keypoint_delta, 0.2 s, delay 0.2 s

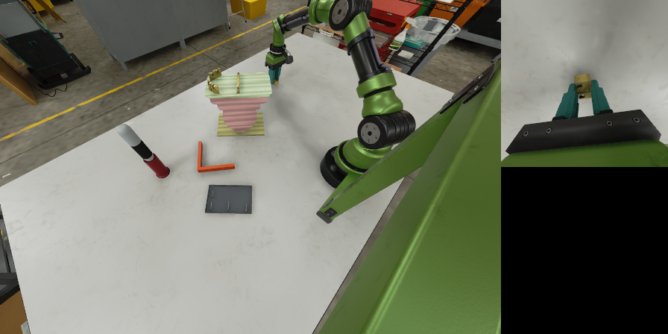R 118 498 814, 0 100 1, -76 0 -66, 27. Camera 1291, 0 86 51, 100 0 0

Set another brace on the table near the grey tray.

R489431462494500495505500501
